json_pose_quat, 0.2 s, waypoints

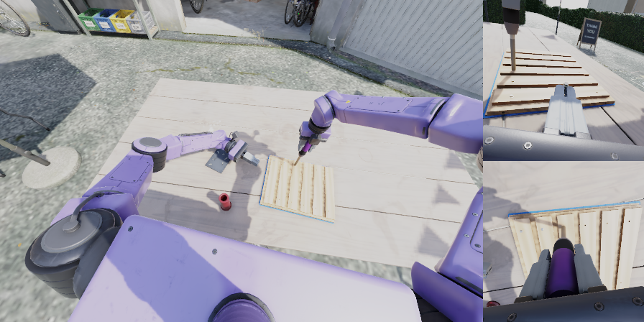R 545 -154 926, 0 0 -100, 7 -100 0, 31. L 483 32 835, -35 -93 -12, -94 35 0, 2. Base. Camera 114 15 1467, 49 11 -86, 22 -97 0
{"right": {"position": [0.545, -0.154, 0.926], "rotation": [0.001, 0.999, 0.035, -0.001], "gripper": 0.031}, "left": {"position": [0.483, 0.032, 0.835], "rotation": [0.544, 0.427, -0.615, 0.379], "gripper": 0.002}, "base": [0.000, 0.000, 0.000]}

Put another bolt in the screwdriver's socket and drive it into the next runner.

{"right": {"position": [0.545, -0.154, 0.921], "rotation": [0.000, 0.999, 0.036, -0.001], "gripper": 0.021}, "left": {"position": [0.484, 0.032, 0.834], "rotation": [0.544, 0.428, -0.615, 0.378], "gripper": 0.000}}
